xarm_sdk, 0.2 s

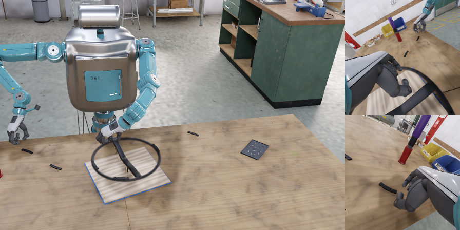R 395 -423 36, 18 19 -96, 75 -66 1, 11, tips 18 29 106, 17 65 107, 7 44 74. L 589 -15 128, -29 -6 -96, -18 98 -1, 17, tips 17 -25 106, 17 -69 108, 7 -43 74. Base. Camera 1930 -95 1093, -82 23 -52, 24 97 5
right.set_servo_cartesian([395.0, -423.5, 35.6, 179.4, -15.2, 49.1])
right.set_gripper_position(98)
right.move_thumb(17.8, 28.6, 105.9)
right.move_index(17.5, 65.5, 107.5)
right.move_middle(6.6, 43.9, 74.5)
left.set_servo_cartesian([589.4, -15.1, 127.7, -179.5, -17.1, -169.9])
left.set_gripper_position(147)
left.move_thumb(17.0, -24.8, 106.1)
left.move_index(16.9, -69.4, 108.0)
left.move_middle(6.5, -43.5, 74.4)
base.move(0.0, 0.0, 0.0)

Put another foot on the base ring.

right.set_servo_cartesian([392.9, -428.0, 30.3, 179.9, -15.0, 48.1])
right.set_gripper_position(96)
right.move_thumb(17.7, 28.4, 105.9)
right.move_index(17.3, 65.4, 107.4)
right.move_middle(6.6, 44.0, 74.5)
left.set_servo_cartesian([589.4, -15.2, 127.5, -179.5, -17.1, -169.9])
left.set_gripper_position(152)
left.move_thumb(16.9, -24.7, 106.0)
left.move_index(16.7, -69.3, 108.0)
left.move_middle(6.5, -43.5, 74.5)
